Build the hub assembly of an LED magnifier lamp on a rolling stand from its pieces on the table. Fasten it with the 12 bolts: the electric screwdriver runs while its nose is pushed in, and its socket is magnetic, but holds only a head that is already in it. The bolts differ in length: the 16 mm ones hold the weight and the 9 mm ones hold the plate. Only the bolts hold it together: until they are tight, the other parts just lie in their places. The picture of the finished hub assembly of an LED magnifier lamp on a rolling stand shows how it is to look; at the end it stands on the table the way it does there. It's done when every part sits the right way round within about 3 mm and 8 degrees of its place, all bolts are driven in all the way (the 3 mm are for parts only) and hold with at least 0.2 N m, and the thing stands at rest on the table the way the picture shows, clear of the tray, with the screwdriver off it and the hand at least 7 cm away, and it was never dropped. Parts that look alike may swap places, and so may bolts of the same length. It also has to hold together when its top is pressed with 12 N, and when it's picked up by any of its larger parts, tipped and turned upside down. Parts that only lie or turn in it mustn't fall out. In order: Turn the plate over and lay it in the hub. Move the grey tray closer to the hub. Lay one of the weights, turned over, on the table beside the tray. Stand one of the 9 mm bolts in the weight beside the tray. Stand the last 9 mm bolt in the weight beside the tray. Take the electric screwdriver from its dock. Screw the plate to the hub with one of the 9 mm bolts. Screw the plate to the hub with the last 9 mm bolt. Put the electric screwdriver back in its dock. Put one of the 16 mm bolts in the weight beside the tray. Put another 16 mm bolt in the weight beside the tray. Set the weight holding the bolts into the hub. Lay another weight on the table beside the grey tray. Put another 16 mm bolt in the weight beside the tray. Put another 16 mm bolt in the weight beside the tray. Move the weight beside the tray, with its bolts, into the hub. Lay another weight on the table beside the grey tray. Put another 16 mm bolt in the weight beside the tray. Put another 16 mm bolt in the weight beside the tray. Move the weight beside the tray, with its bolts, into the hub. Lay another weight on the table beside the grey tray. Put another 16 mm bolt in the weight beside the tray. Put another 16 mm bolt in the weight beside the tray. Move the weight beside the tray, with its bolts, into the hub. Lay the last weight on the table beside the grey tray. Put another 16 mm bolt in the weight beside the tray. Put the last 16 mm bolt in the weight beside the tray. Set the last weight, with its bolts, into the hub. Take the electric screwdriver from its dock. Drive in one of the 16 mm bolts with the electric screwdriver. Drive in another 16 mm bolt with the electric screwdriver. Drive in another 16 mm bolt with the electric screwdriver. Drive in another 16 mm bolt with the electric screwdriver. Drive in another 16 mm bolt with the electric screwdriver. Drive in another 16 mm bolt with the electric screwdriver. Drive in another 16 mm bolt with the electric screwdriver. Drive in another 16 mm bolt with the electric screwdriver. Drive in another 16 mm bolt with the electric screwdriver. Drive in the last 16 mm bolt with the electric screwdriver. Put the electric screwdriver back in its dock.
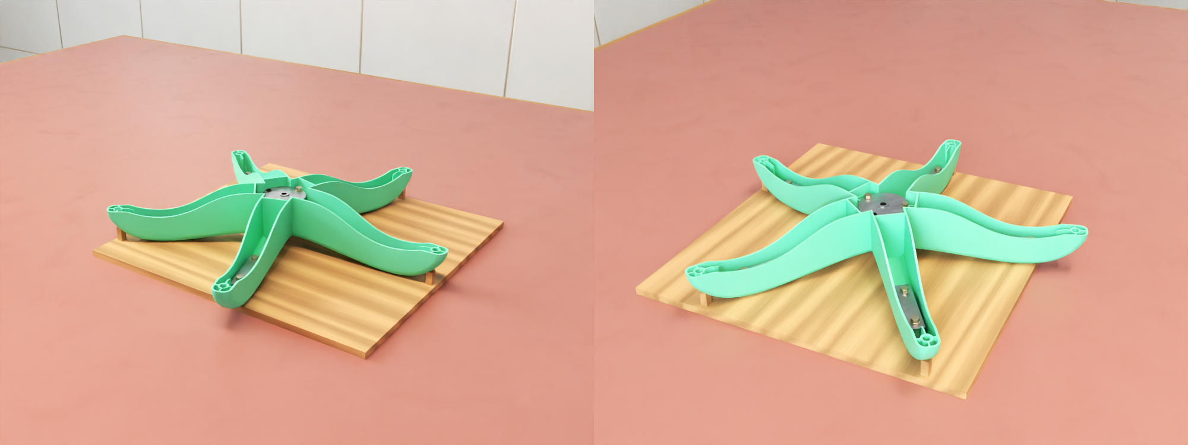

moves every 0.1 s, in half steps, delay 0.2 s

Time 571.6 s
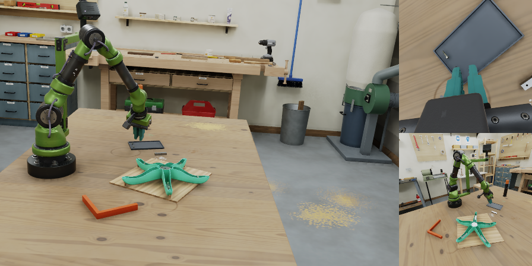C518 R443642679495589546597515482013e409531618

R481506512523462500500
R488514507516472501500
R491520504508482501500
R494520502506492501500
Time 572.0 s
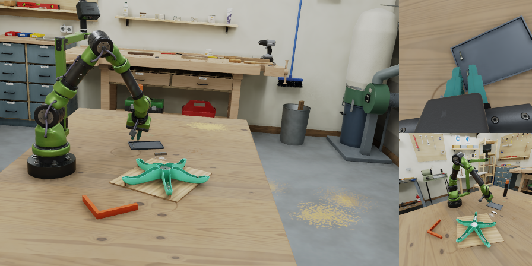C518 R439643681480580557598515514013e418536611

R497518500
R500512500500500500500
hold
hold
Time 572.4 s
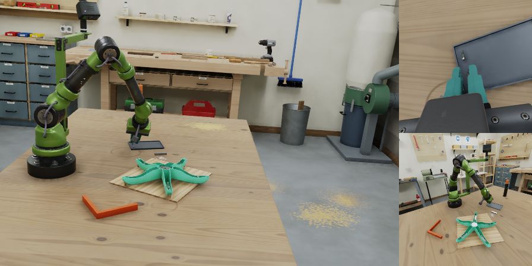C518 R438647682476578558597515520013e424541609

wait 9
R502502499
R502504499
R500508497
R499512498
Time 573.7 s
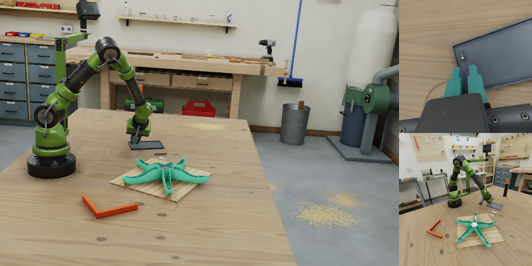C518 R438647682476578558597515520013e424541609

R497514500
R498514501
R500510500
R500508500
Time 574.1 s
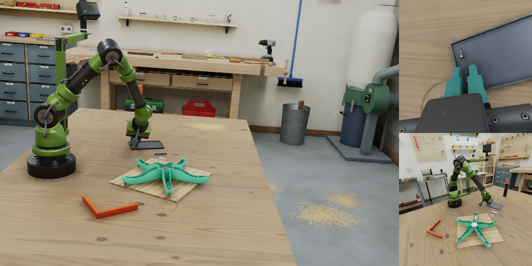C518 R438650682476578558597515520013e426543609

hold
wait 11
R499502498500500500488
hold
hold
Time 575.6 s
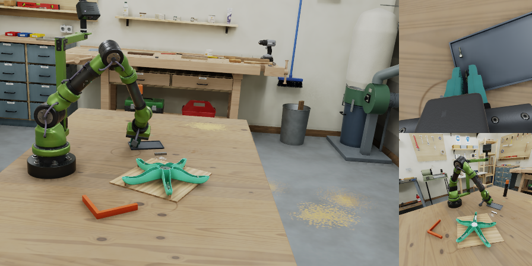C518 R438651682476578558597515520013e427544609

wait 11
R500500500
R499496498
R500488500497498500500
R500478500
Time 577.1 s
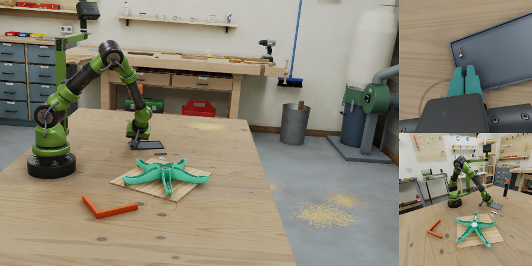C518 R438651681476578558597515520006e427544608

R504470499494500499500
R509468496485500496500
R514470495476498495500
R518478491465496494500
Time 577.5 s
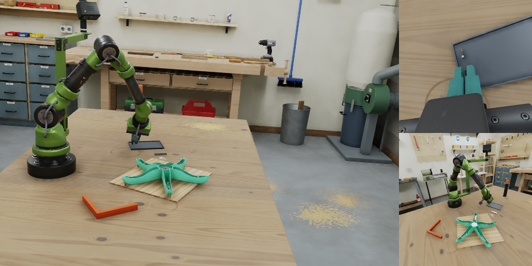C518 R439645681477580555597515520006e423540610

R523486488457496490500
R528490487455496486500
R529492486453494488500
R529496486452494486500
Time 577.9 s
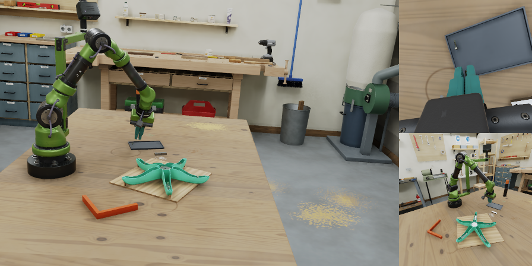C518 R443641679481594530597514518006e413535620

R529498486454494485500
R529500486454492485500
R531502484452492483500
R531504484454492482500
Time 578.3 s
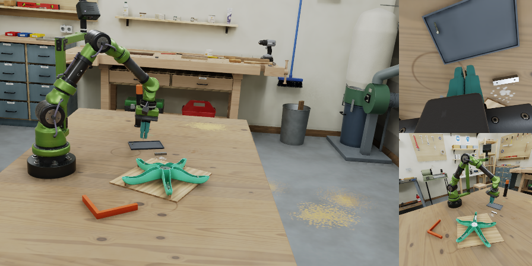C518 R450640676491599494598510519006e411536632

R529504486455490484500
R530508487455490484500
R530510487457490482500
R527514490460490483500e503548550
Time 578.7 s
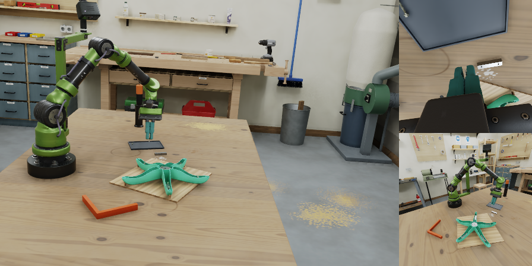C518 R456640672505592460597505523006e411543645

R521520492466490485500e512546539
R515524494477494490500
R510522497485496494500e510530517
R504518499
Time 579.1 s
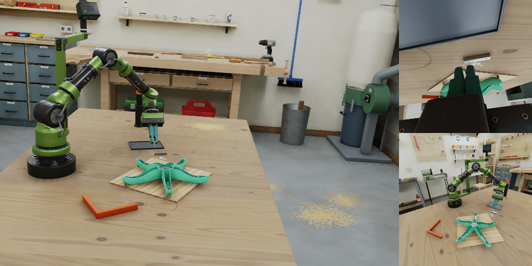C518 R462644670518575437596500528006e412554657

R502512499
R500506500
hold
hold
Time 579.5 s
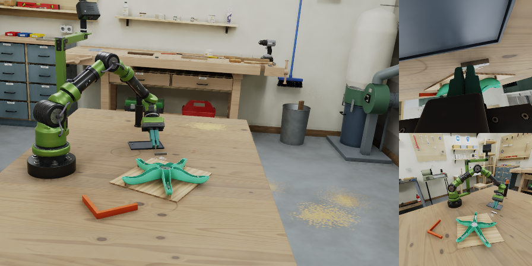C518 R463647670521572434595500530006e413558659

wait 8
R500500497
R501500494
R503502488
R504504482
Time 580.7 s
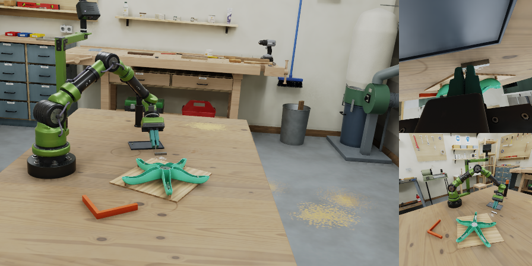C518 R463648670521572434595500530006e413558659

R506506481
R506508485
R504508489
R501508494
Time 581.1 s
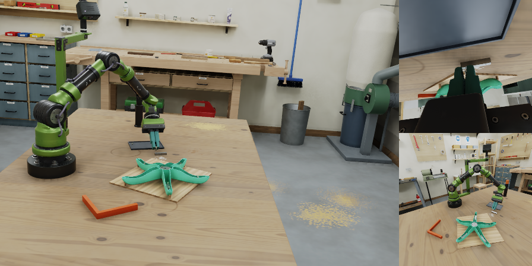C518 R464648666521572434596500530006e414557658

R500508500
R500506500
R500504500
hold
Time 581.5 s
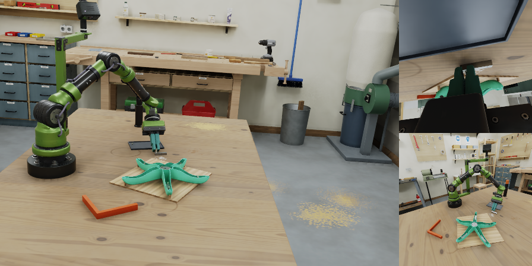C518 R464650665521572434596500530006e415558658

hold
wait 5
R500502500500500500514
R500502500500500500506
R500502500
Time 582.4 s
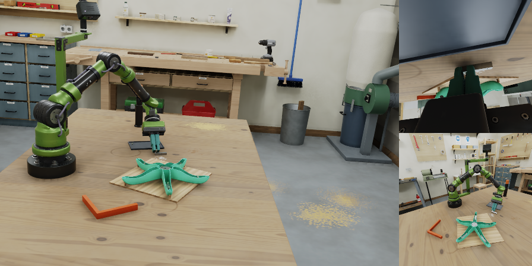C518 R464651665521572434596500530006e415558658

hold
hold
hold
hold
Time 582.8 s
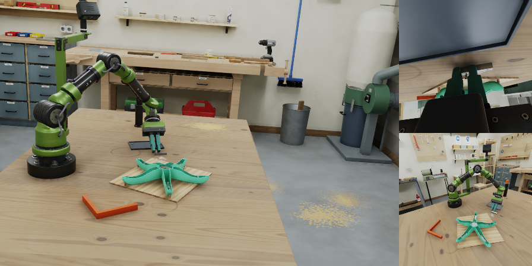C518 R464651665521572434596500530012e415558658

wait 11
R500498500
R500494500
R500486500
R498478501501500502500
R494472505507502502500
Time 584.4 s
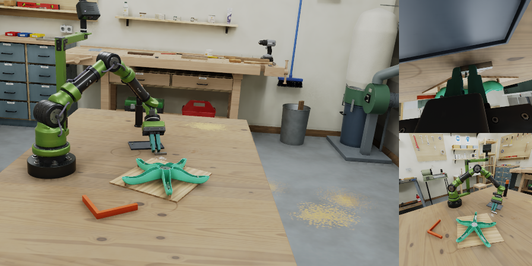C518 R464650665521572434595500530012e415558658

R487472510515504506500
R480478517526506511500
R472486523534508515500
R468492527540508517500
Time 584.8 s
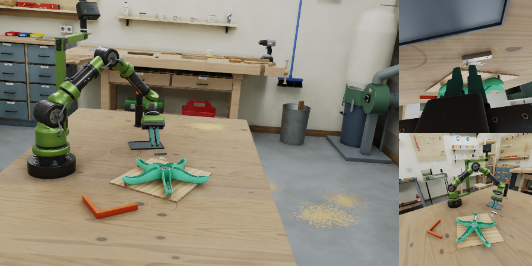C518 R462644667517578440596501528012e414553654

R467496530543508518500
R467496532546508518500
R464496532546506518500
R464498532546506518500
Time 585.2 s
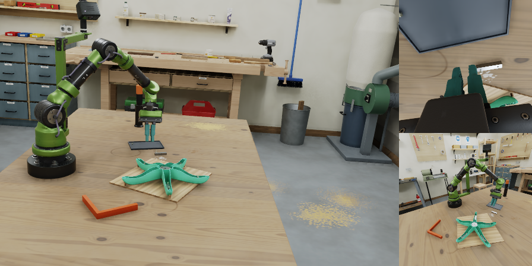C518 R455643673503594467597505523012e414545643

R464498532546506518500
R465498534546504518500
R465498534548504517500
R467496532548504517500
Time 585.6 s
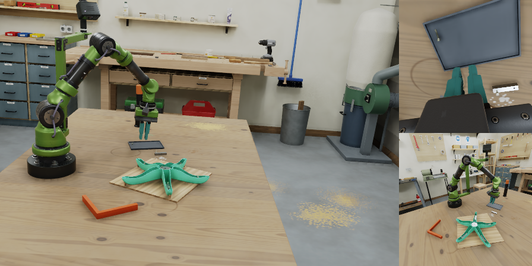C518 R447642680489599502597510522012e415539631

R467496532546504515500
R467500530544502515500
R472506526540502513500
R478512521533502510500
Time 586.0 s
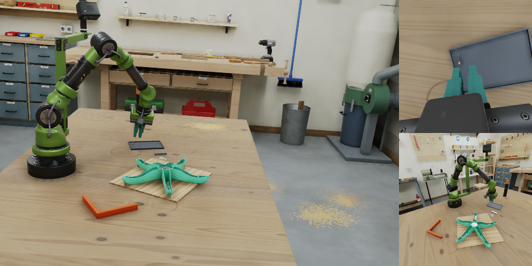C518 R440642687478591536596514523012e419538620

R484518515523500508500
R492520509515500504500
R498518504
R500512503
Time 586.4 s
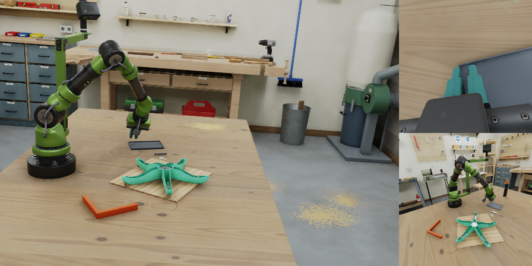C518 R435645692473578556595515526012e429546608

R500506500
hold
hold
hold
hold
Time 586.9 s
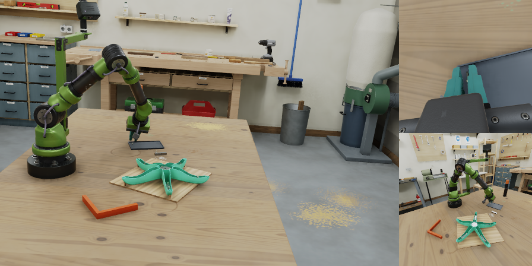C518 R435647692473578556595515526012e431547608

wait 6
R500502500
R500508500
R499512498
R497514500
R497516500
R499512498
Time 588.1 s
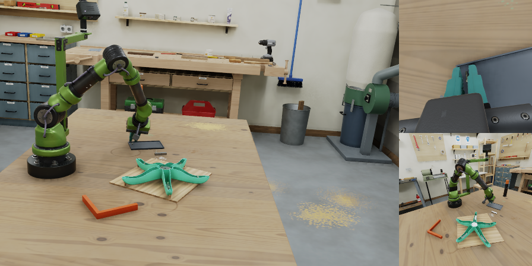C518 R435648692473578556595514526012e431548608

R499508498
hold
hold
hold
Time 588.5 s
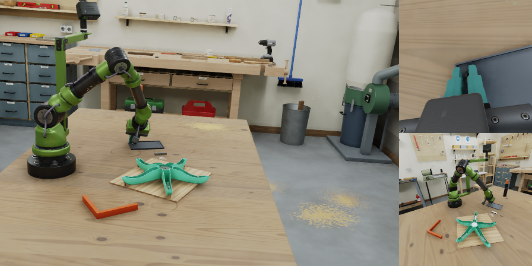C518 R435651692473578557595514526012e433549609

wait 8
R500502500498500501488
hold
hold
hold
R497500500
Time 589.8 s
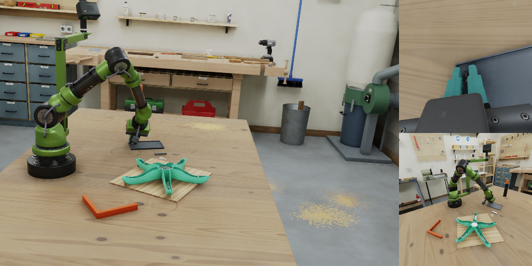C518 R435651692473578556595515526009e433549609

hold
hold
hold
hold
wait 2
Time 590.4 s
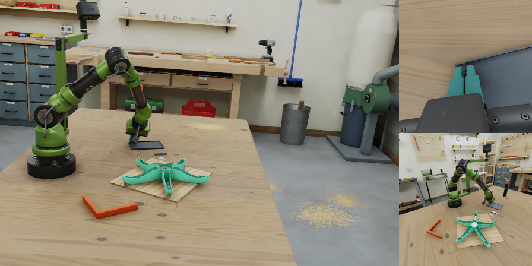C518 R435651692472578556595515526006e433549609

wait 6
R500494500
R500488500
R502478499499500498500
R505472496493500498500
R512474493485500496500
R522480489475498494500
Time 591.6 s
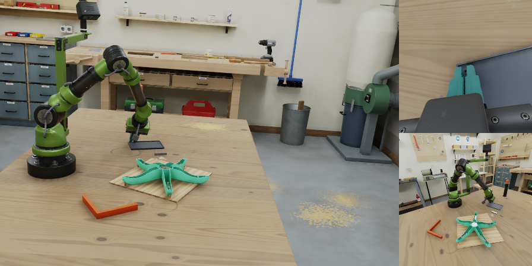C518 R435648691473578556596514526006e431547609

R531486484466498491500
R537492480459498488500
R540496477455496486500
R542498476454496485500
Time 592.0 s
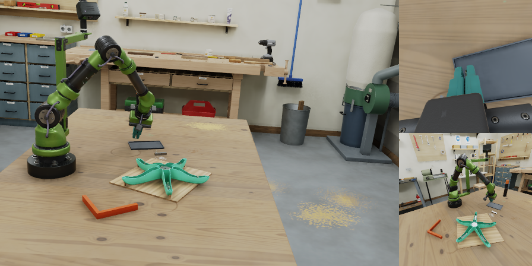C518 R440643689477588540596515524006e422540617

R543500478452496483500
R543502478454496482500
R543502478454496482500
R545500476454494482500
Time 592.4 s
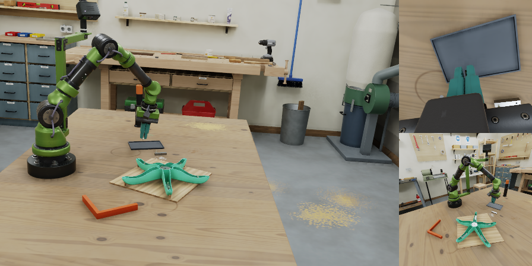C518 R449643684486599507597512522006e417540631

R542500476454492482500
R542502476454492482500
R542502476454492482500
R542504476456492481500
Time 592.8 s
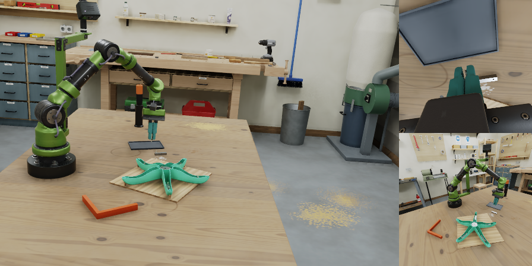C518 R459642679500596472597506523006e416546644

R538508481460492483500
R532512486466494485500
R523514490477494490500
R515516494485496494500
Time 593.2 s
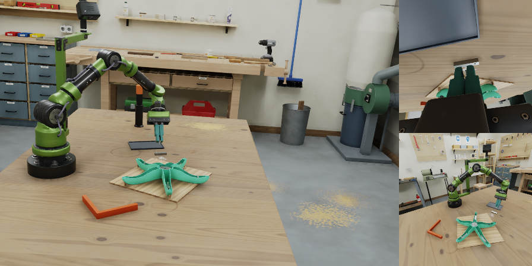C518 R469644673516578440596501527006e416560658

R508516497
R501512502
R500506500
hold
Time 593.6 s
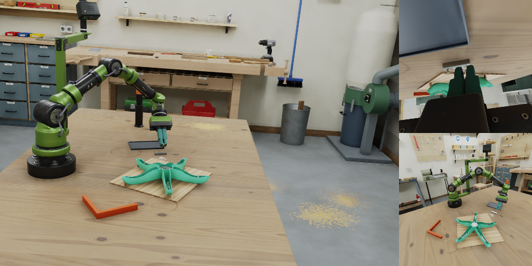C518 R471647672521571433596500529006e416564661

hold
hold
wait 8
R500502497
R502502493
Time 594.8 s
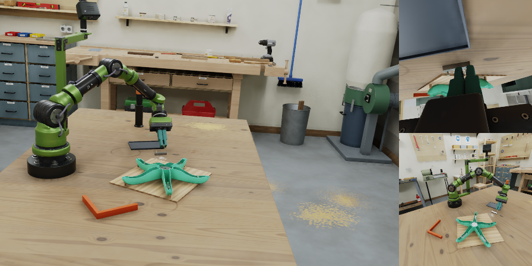C518 R471647672521571433596500529006e416564661

R505504486
R506504481
R507506482
R505510486
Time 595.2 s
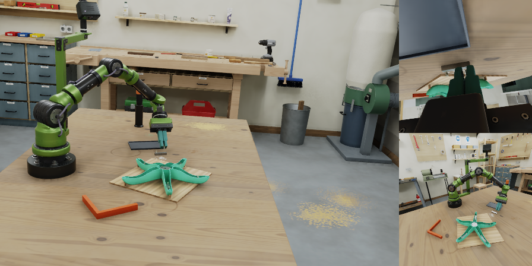C518 R472648670521571433596500529006e417564661

R502510493
R500508497
R500508500
R500506500
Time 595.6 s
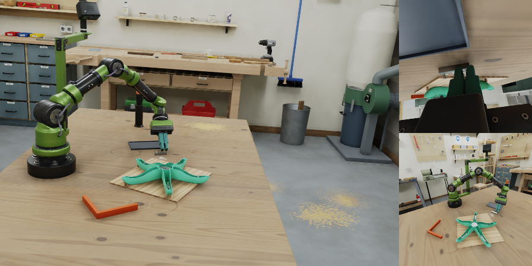C518 R473650668521571433596500529006e418563660

hold
hold
R500500500
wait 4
R500502500
R500502500500500500514
R500502500500500500506
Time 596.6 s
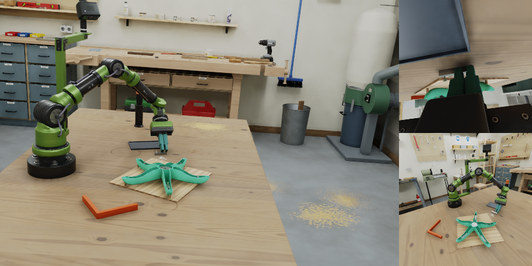C518 R473651668521571433596500529006e418564660

hold
hold
hold
hold
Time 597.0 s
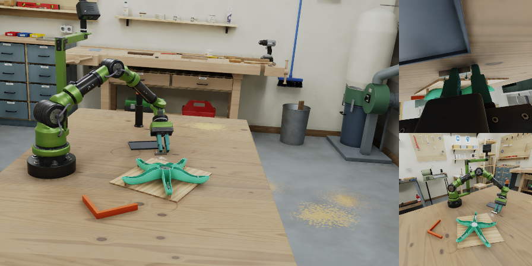C518 R473651668521571433596500529020e418564660

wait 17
R500498500
R500492500
R500486500
R500478500500502500500
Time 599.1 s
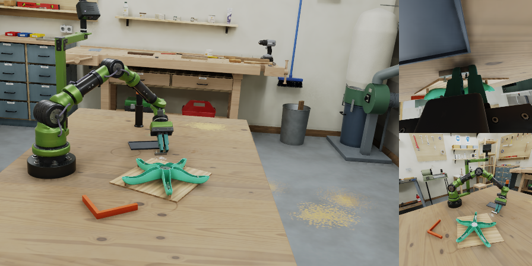C518 R473650668521571433596500529012e418564660

R499472498501508502522
R499474498504518502500
R499482498508528501500
R499492496510538500500
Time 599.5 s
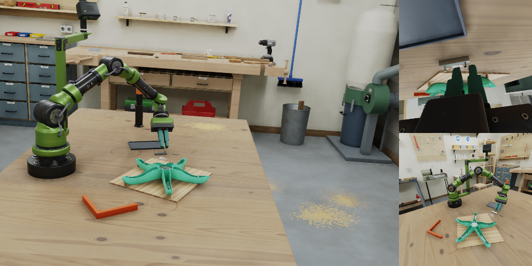C518 R473646667517572433597500525012e417562659

R498500494513544500500
R496502495513546500500
R496502498513546500500
R498502497513546498500
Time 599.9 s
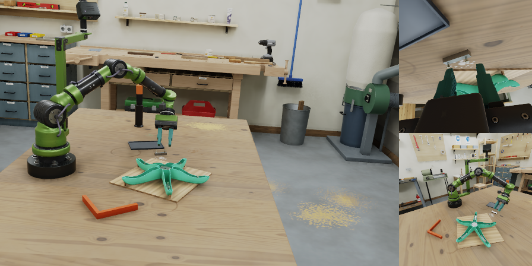C518 R472644667497578437600500495034e421564657

R499504498512546496500
R500504500514546495500
R502502499512546493500
R502502499512548493500
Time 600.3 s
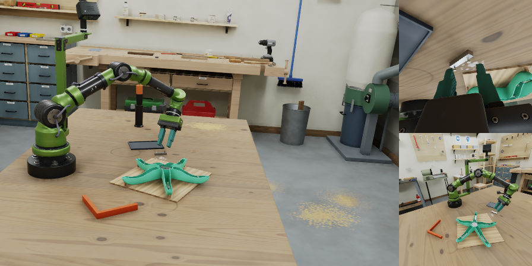C518 R472645666477585452590500456034e428566651

R502504499511546492500
R502504499508546491500
R503502500508546491500
R504504499510546490500
